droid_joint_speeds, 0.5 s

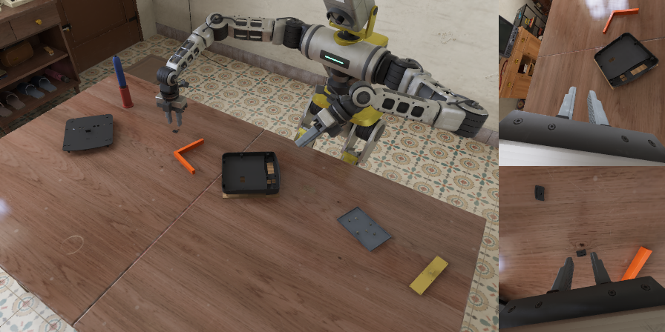R joints 98 56 -121 67 -76 70 -14, 501 -449 811, 0 0 -100, -35 94 0, 32. L joints 103 60 -87 118 -95 58 -30, 487 147 1044, 55 -43 -71, -81 -10 -57, 23. Torso joints 348. Base. Camera 1199 577 1748, -53 -47 -70, -67 74 1

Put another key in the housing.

[-0.04, 0.00, 0.00, -0.01, 0.00, -0.04, 0.01, 0.74, 0.23, -0.30, -0.16, -0.49, -0.08, 0.73, -0.33, 0.79, 0.001, 0.000, 0.000, 0.000]
